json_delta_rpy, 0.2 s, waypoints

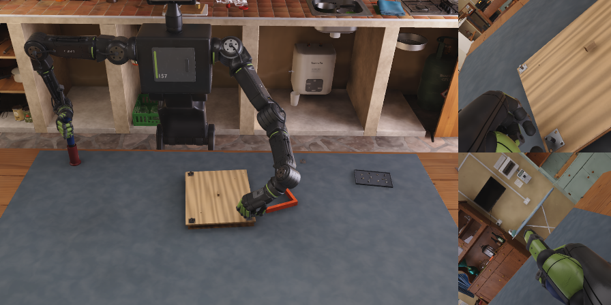R 181 -390 202, 50 86 -1, 86 -50 0, 0, tips 65 95 80, 22 53 80, 5 52 81, -12 51 81, -30 53 79. L 538 294 49, 1 -7 -100, -6 100 -7, 6, tips 18 -32 106, 18 -62 108, 6 -44 74, -10 -40 66, -21 -39 60. Base. Camera 1790 211 1201, -82 0 -57, 0 100 1

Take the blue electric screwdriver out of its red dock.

{"right": {"position": {"x": -0.7, "y": -1.0, "z": 12.7}, "rotation": {"roll": -0.2, "pitch": 0.3, "yaw": -0.4}, "thumb": {"thumb_x": -0.7, "thumb_y": 0.2, "thumb_z": -0.6}, "index": {"index_x": 0.0, "index_y": -1.4, "index_z": -3.7}, "middle": {"middle_x": 0.0, "middle_y": -1.2, "middle_z": -4.2}, "ring": {"ring_x": 0.0, "ring_y": -1.7, "ring_z": -3.6}, "little": {"little_x": 0.0, "little_y": -0.9, "little_z": -1.5}}, "left": {"position": {"x": 0.4, "y": -0.2, "z": 0.0}, "rotation": {"roll": -0.5, "pitch": 0.1, "yaw": 0.5}, "thumb": {"thumb_x": 0.1, "thumb_y": 0.2, "thumb_z": 0.0}, "index": {"index_x": 0.0, "index_y": 0.4, "index_z": -0.1}, "middle": {"middle_x": 0.0, "middle_y": -0.1, "middle_z": 0.2}, "ring": {"ring_x": -0.2, "ring_y": -0.2, "ring_z": -0.9}, "little": {"little_x": 0.1, "little_y": -0.3, "little_z": -0.8}}, "base": {"forward": 0.0, "left": -0.1, "turn_left": 0.0}}
